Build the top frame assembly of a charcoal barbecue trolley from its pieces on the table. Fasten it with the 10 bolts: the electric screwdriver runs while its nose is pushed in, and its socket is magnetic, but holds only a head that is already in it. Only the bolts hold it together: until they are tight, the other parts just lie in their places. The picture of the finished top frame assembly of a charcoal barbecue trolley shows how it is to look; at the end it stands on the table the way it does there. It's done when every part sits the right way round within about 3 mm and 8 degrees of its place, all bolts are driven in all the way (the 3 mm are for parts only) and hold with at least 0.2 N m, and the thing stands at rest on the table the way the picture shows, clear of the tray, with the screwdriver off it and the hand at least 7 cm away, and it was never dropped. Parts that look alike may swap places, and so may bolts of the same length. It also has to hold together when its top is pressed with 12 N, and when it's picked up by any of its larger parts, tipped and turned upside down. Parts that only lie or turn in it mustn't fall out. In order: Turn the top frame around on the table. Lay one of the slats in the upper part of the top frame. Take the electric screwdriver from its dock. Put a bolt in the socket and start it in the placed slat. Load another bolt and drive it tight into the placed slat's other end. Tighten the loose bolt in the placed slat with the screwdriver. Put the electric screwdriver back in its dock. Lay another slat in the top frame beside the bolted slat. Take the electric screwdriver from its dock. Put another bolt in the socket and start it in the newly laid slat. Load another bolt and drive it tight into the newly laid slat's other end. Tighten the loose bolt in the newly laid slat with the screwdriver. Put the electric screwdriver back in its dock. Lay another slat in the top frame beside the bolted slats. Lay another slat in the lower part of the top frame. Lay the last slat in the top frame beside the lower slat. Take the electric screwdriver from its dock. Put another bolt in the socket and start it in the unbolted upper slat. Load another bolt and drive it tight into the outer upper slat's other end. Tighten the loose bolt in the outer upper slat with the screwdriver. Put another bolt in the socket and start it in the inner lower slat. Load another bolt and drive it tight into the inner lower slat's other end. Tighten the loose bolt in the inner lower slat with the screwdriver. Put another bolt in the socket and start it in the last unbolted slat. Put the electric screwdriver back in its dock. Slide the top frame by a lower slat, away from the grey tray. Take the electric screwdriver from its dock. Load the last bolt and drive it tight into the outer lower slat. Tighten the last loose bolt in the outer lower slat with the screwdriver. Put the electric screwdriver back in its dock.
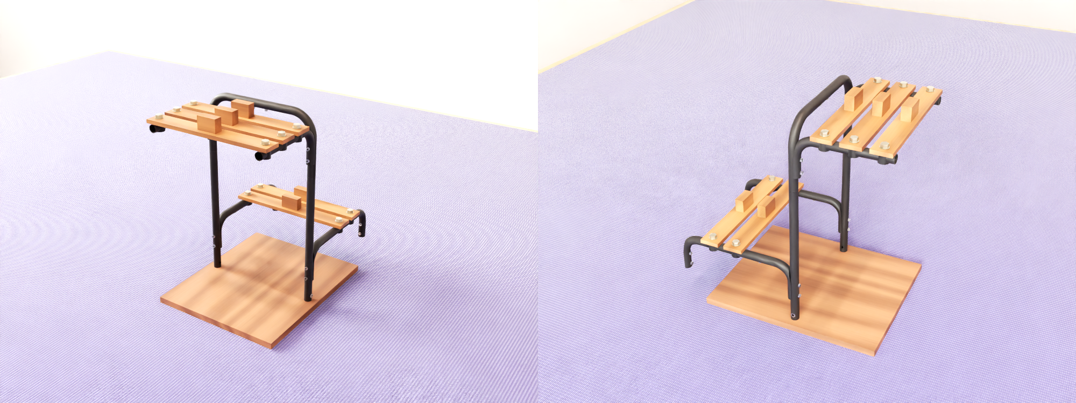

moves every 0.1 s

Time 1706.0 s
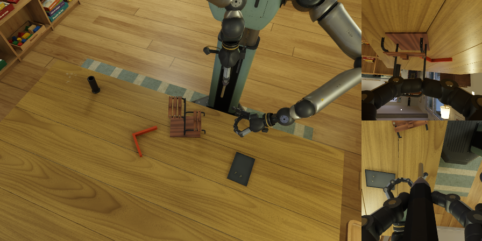C558 R548689421506600498519501598022t500478645i523577645m500518645r477578645e480593454 L564749398420557516480500402000t500508628i523416643m500494630r477410639e680669418

L492492511501500509500
L492493512502500509500
L492492512502500509500
L492492512501500509500
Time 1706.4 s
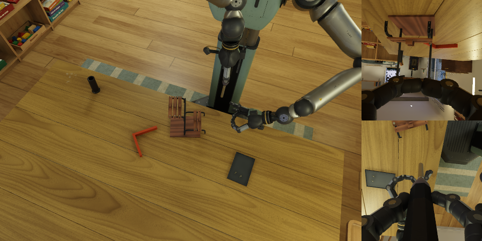C558 R548689421506600498519501598022t500478644i523577645m500518645r477578645e480593454 L560745402413546518480500402000t500508628i523416643m500494630r477410639e681671421

L493492512501500509500
L493492513502500509500
L493492512502500509500
L492492511502500509500
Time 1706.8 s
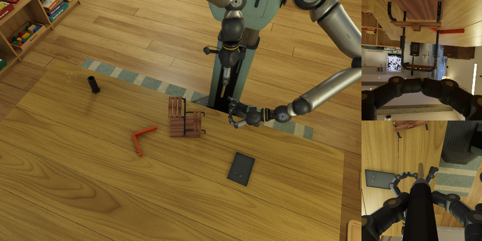C558 R548689422506600498519501598022t500478645i523577645m500518645r477578645e480593454 L557742407408533519480500402000t500508628i523416643m500494630r477410639e682674423

L493492511502500509500
L493492511501500509500
L493492511501500509500
L492492511502500509500
